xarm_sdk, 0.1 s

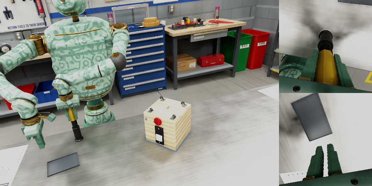R 549 -237 171, 0 0 -100, 100 0 0, 9. L 345 -118 149, -1 0 -100, 1 -100 0, 28. Base. Camera 1318 51 730, -87 19 -46, 26 96 -9
right.set_servo_cartesian([548.8, -236.8, 171.0, 179.9, -0.1, 90.3])
right.set_gripper_position(68)
left.set_servo_cartesian([344.6, -117.6, 148.5, -179.7, 0.8, 0.4])
left.set_gripper_position(214)
base.move(0.0, 0.0, 0.0)

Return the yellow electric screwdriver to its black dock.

right.set_servo_cartesian([548.7, -236.8, 171.3, 179.9, -0.1, 90.3])
right.set_gripper_position(73)
left.set_servo_cartesian([345.0, -117.7, 149.1, -179.9, 0.5, 0.4])
left.set_gripper_position(0)
base.move(0.0, -0.1, 0.0)
